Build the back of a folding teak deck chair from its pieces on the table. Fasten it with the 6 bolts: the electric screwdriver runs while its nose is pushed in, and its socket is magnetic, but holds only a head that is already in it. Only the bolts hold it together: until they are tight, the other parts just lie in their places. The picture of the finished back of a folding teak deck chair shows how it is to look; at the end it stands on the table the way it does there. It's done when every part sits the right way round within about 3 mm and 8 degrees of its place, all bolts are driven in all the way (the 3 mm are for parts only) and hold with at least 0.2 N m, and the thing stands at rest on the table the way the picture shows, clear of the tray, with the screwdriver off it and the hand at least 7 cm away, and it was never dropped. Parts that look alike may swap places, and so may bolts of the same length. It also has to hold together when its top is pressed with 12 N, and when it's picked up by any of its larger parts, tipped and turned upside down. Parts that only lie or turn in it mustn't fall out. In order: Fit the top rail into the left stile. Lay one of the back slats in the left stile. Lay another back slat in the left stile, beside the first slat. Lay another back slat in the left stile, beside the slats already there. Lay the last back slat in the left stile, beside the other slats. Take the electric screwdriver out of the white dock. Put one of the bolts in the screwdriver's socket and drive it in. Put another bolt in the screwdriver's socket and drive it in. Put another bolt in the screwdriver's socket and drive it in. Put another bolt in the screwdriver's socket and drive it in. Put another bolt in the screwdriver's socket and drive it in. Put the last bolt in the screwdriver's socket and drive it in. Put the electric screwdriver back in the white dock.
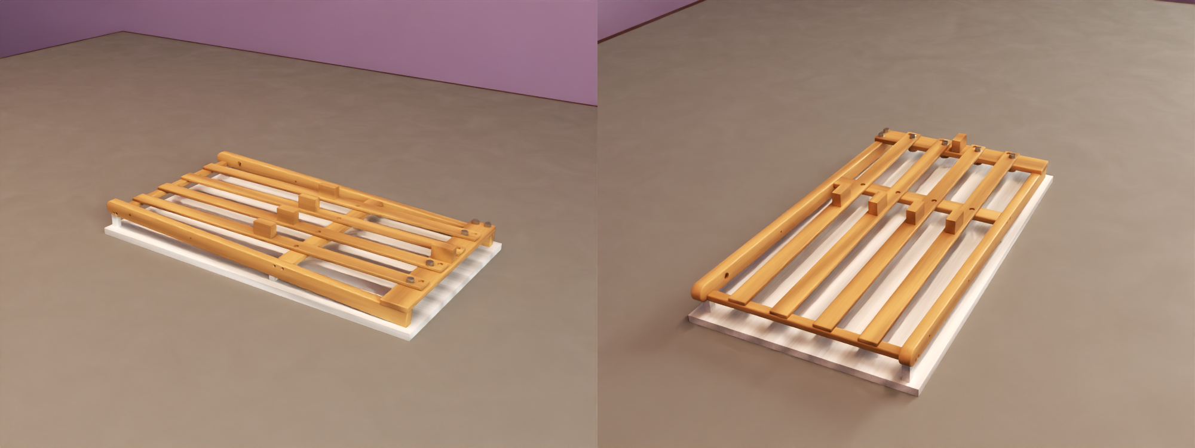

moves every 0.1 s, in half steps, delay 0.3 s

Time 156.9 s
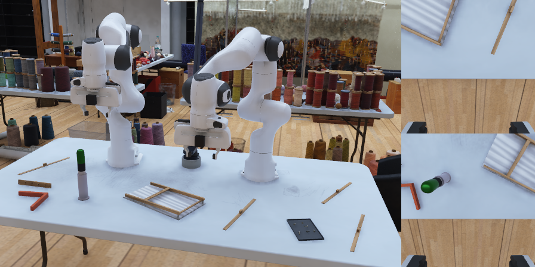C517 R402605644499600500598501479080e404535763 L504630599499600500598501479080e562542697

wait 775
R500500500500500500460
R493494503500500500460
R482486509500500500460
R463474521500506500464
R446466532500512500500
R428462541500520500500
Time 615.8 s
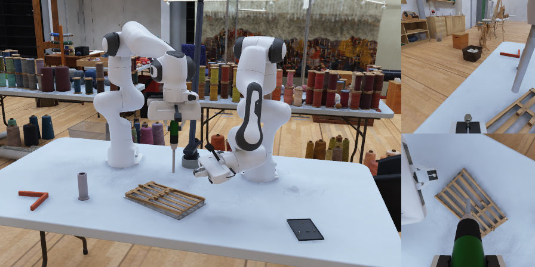C517 R479613631500600500402500481033e418543733 L497654618407519469468500595002e564543693

R558448460
R544472470
R524502484
R508516493
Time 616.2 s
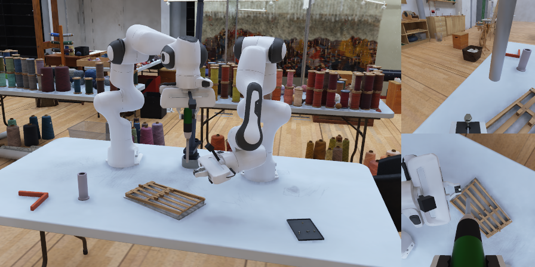C517 R492599622501600500402501481033e425550723 L497654618407519469469500595002e564543693

R501512497 L500500500
hold
hold
R500498500
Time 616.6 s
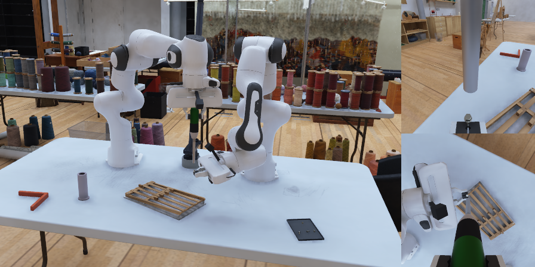C517 R497599619501600501402501481033e430556717 L497654618407519469469500595002e564543693

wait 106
R500502500
R501508502e505498507
R503514501
R504518500
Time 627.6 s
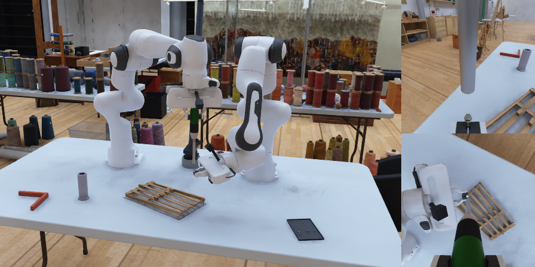C517 R497599619502600500402502481033e430556717 L497654618407519469469500595002e564543693

R502520499
R500520500
R500514500
R500508500
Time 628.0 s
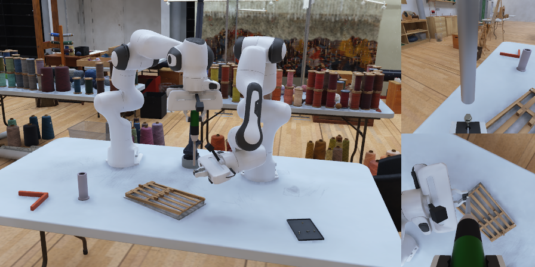C517 R497602619501600500402501481033e431556717 L497654618407519469469500595002e564543693

R501506502
R501504502
hold
R500502500
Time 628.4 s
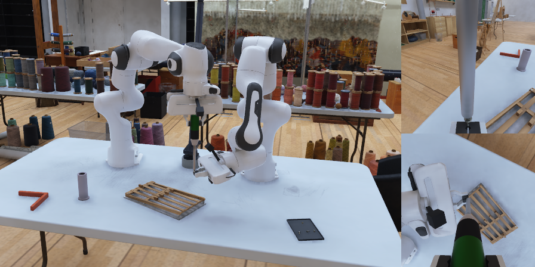C517 R498606619501600500402502481033e430556718 L497654618407519469469500595002e564543693

hold
R500500500500502500500
R500500500500506500500 L500498500
R500500500500514500500
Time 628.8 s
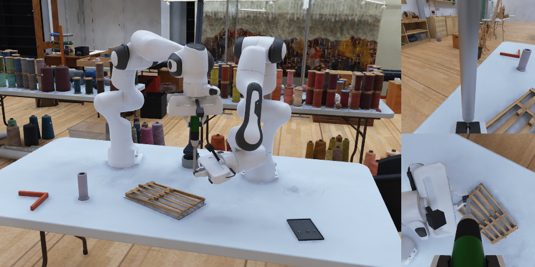C517 R498607619501600500402501481033e430555718 L497654618407519469469500595002e564543693

R500500500500524500500
R500502500500532500500
R500502500498536501500
R501500502498538501500
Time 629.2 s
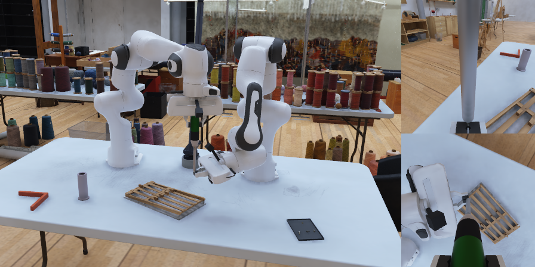C517 R498607619502600500401502484033e430555718 L497654618407519469469500595002e564543693

R500498500500538500500
R498498501500538500500
R498500501500538500500
R501500502500538500500
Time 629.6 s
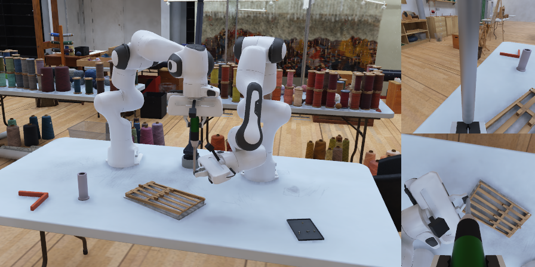C517 R498607619501600499401501512033e431555718 L497654618407519469469500595001e564543693

R500500500500538500500
R500498500500538500500
R500498500500538500500
R500498500500538500500
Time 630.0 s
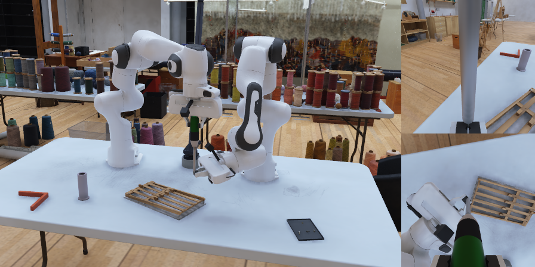C517 R498607619502600499408502540033e431555719 L497654618407519469469500595002e564543693

R501500502500536500500
R500500500500536500500
R500500500500538500500
R500498500501538502500
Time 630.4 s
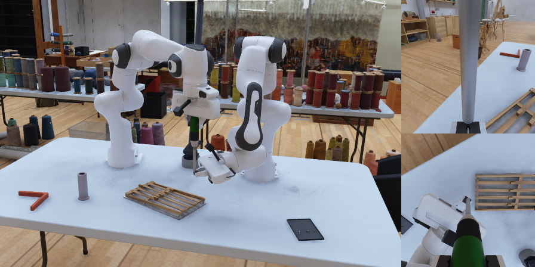C517 R498607619502600499423502564033e432555719 L497654618407519469469500595001e564543693

R500498500500538500500
R500500500500534500500
R500500500500520500500
hold
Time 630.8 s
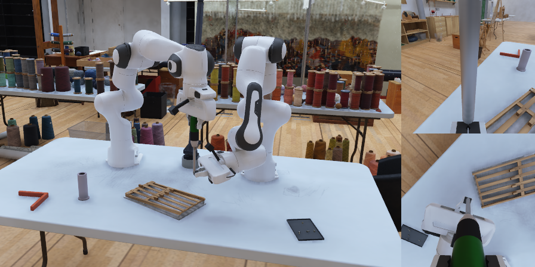C517 R498607619501600498444502583033e432555719 L497654618407519469469500595001e564543693

hold
R500500500500500500500
hold
hold
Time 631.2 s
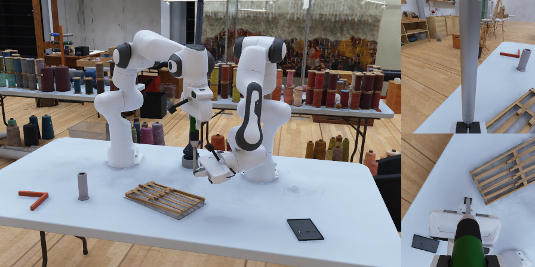C517 R498607619501600498458502591033e432555720 L497654618407519469469500595002e564543693

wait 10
L500500500500500500514
L500500500500500500510
hold
hold
hold
hold
hold
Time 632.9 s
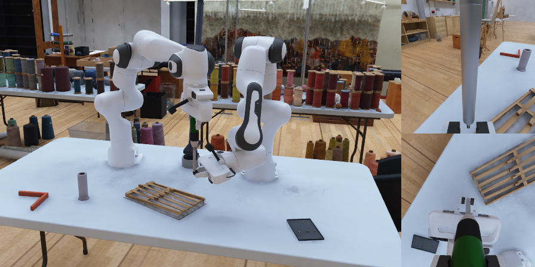C517 R498608619501600498458502591033e432555720 L497654618407519469469500595014e564543693

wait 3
R498496501
R498492501
R498486501
R500482500
R502476499
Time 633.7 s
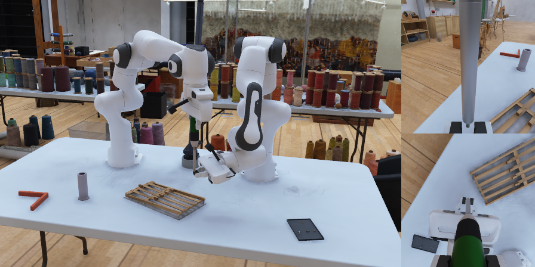C517 R498607619501600498458502591033e432555720 L497654618407519469469500595012e564543693

R502476499
R502478499
R500486500
hold
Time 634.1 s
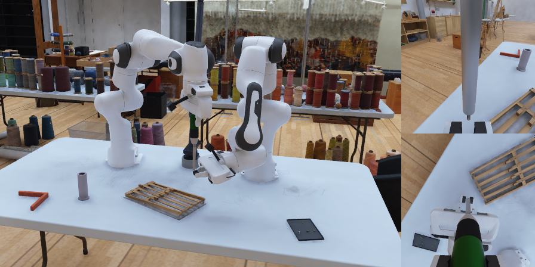C517 R498604619501600498458502591033e432555720 L497654618407519469469500595012e564543693

hold
R500498500
hold
hold
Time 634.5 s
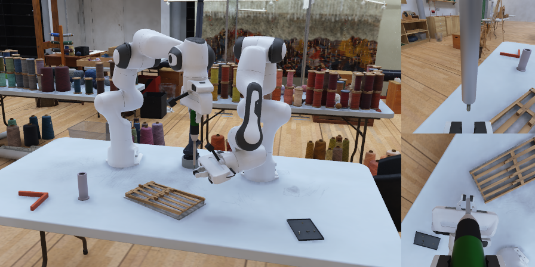C517 R498601619501600498458502591033e432555719 L497654618407519469469500595012e564543693

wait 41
R495502504 L507498502
R485508510 L520496507
R467516519 L542498509
R447522529 L566502511
R431530538 L586510505500500500503
R423538545 L598520498
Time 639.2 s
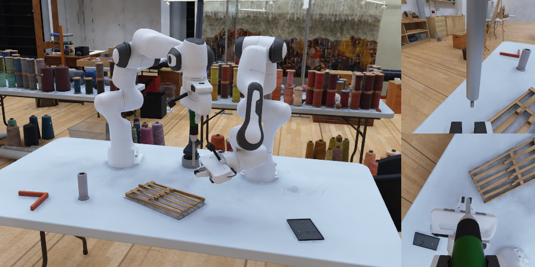C517 R497602620501600498458502591033e431554721 L499653619407519469468500595012e565543694

R418542549 L602528492
R416542550 L605534489500500500495
R416540548 L603534488e516518459
R415540546503502501500 L600534487503500497500
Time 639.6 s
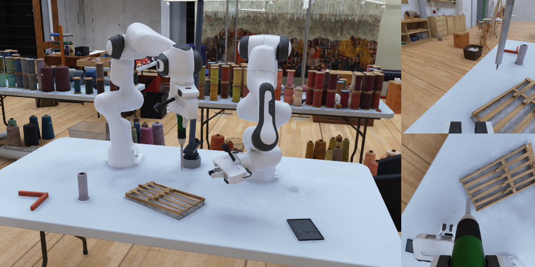C517 R484609627501600498458503591033e422545730 L515655620407519469468500595015e570542694

R417540545 L590530488509500490500
R417542545 L577524487517498483500
R418544547 L563520490523496476500
R421544550 L555518492525494471500
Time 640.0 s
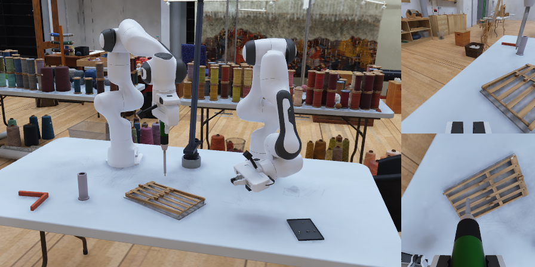C517 R467618637501600498458502591033e413539742 L536662618407520469468500595009e574545686

R421542550e458492542 L552518495524492469500
R421542550 L552518495524492469500
R421544546 L551516493524492469500
R422548541 L549516494524492469500
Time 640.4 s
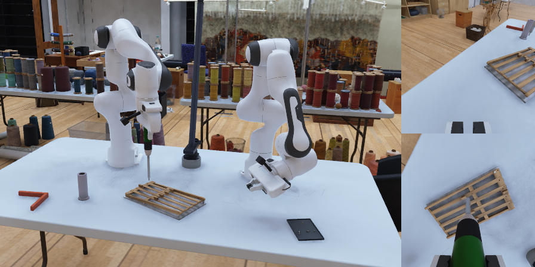C517 R449628647501600498458502591033e405536751 L551667616412538471465491593009e576544687

R432548535 L548514492522490468500
R449546529 L549516494522488468500
R471538518 L549516494522488468500
R488524509 L552518495522488468500
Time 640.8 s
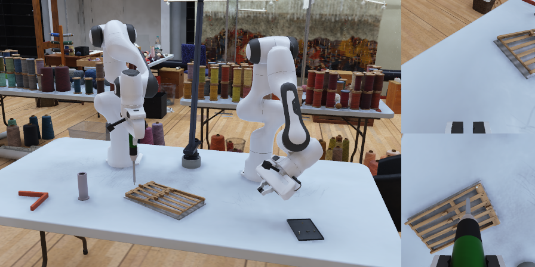C517 R433638656501600498458502591033e398536759 L562671615424560475457482589009e577543691

R499512503 L552518495519486467500
R500506500 L550520496519486467500
R500504500 L549518494517486467500
L551518493517486467500
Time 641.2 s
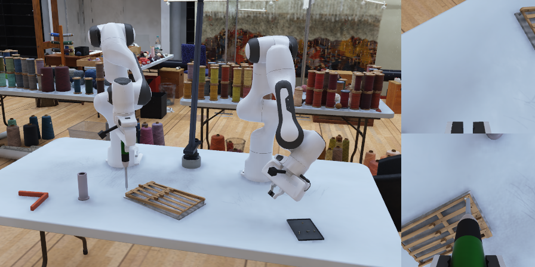C517 R425646661501600498459502591033e396536760 L573674613441579481446479582009e576542691

L549518494515486466500
L549518494515484466500
L552518495515484466500
L550520496515484466500
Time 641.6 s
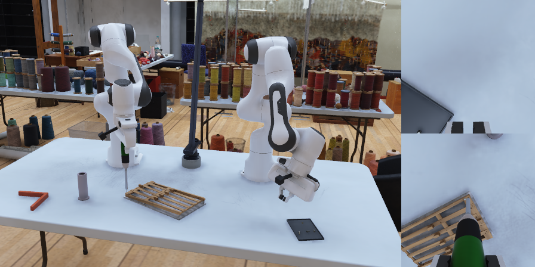C517 R425647661500600499459502591033e397536759 L584678612462592487434483573009e574544689

L550526496513486467500
L556532495510486470500
L550534496506490478500
L530536499
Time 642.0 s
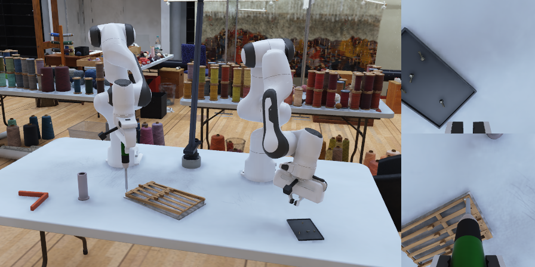C517 R425647661500600498459502591033e397536759 L595682611485599495423492563009e571546685

L508528499
hold
hold
hold
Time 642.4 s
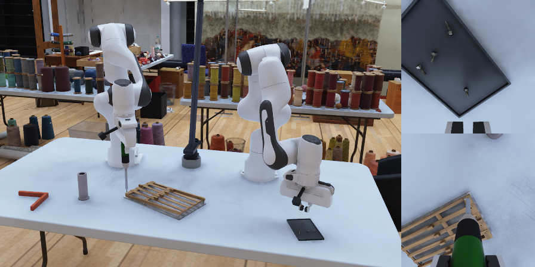C517 R425647661500600498459502591033e397536759 L604689610501600500418500557009e566552677

hold
hold
hold
hold
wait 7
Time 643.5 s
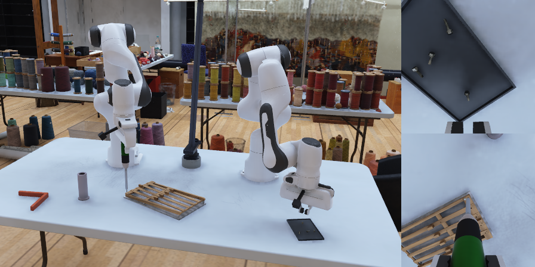C517 R425647661500600499459502591033e397536759 L604691611501600500418501557009e566553675

hold
hold
hold
hold
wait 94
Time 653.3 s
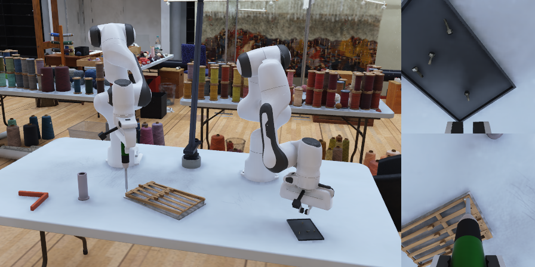C517 R425647661500600499459502591033e397536759 L604691611501600500418501557009e566553675

hold
hold
hold
hold
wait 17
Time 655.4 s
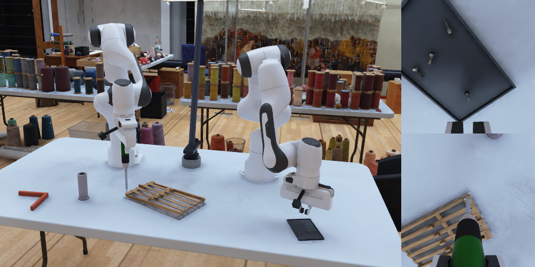C517 R425647661500600499459502591033e397536759 L604691611501600500418501557009e566553675

hold
hold
hold
hold
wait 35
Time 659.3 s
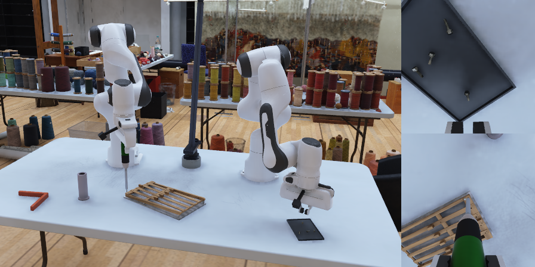C517 R425647661500600499459502591033e397536759 L604691611501600500418501557009e566553675

hold
hold
hold
hold
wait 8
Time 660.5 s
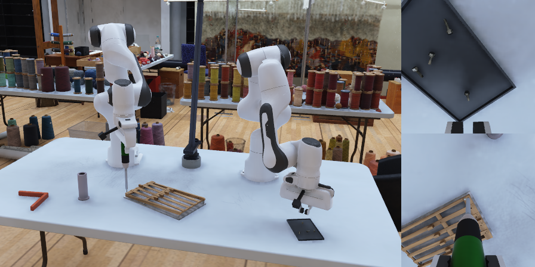C517 R425647661500600499459502591033e397536759 L604691611501600500418501557009e566553675

hold
hold
hold
hold
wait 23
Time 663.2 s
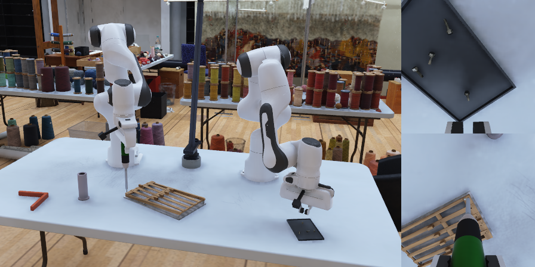C517 R425647661500600499459502591033e397536759 L604691611501600500418501557009e566553675

hold
hold
hold
hold
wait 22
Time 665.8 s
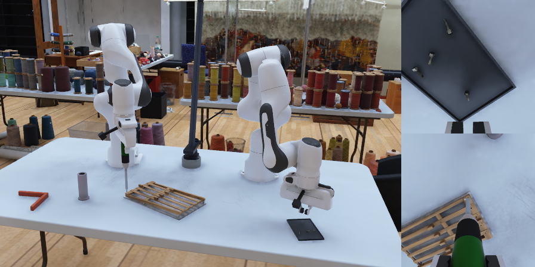C517 R425647661500600499459502591033e397536759 L604691611501600500418501557009e566553675

hold
hold
hold
hold
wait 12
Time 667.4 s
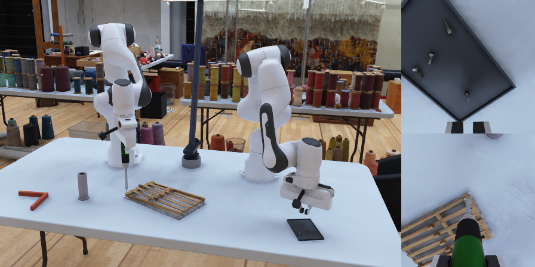C517 R425647661500600499459502591033e397536759 L604691611501600500418501557009e566553675

hold
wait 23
R500502500 L500504500
R500504500 L500510500
R501504502 L501518502
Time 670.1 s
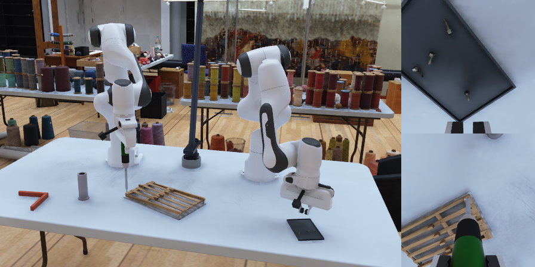C517 R425647661500600499459502591033e397536759 L604691611501600500418501557009e566553675

R501502502 L503522501
L502528499
R500502500 L499530498
R500502500 L500528500
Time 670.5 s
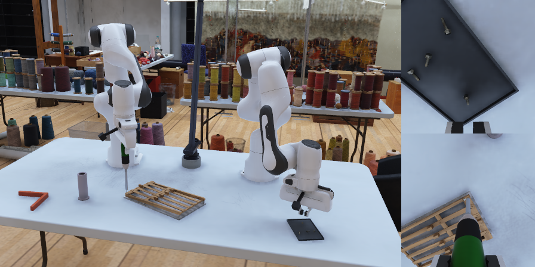C517 R426648661500600499459501591033e397536759 L604693611501600500418501557009e566554674

R500502500 L499520503
R500504500 L499512503
R500506500 L500506500
L502504499
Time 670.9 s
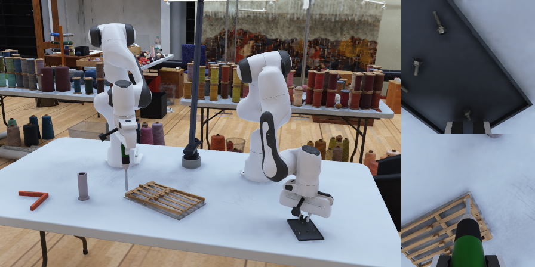C517 R426648661500600499459502591033e397536758 L605699611501600500418501557009e566558670

L500504500
L500504500
hold
hold
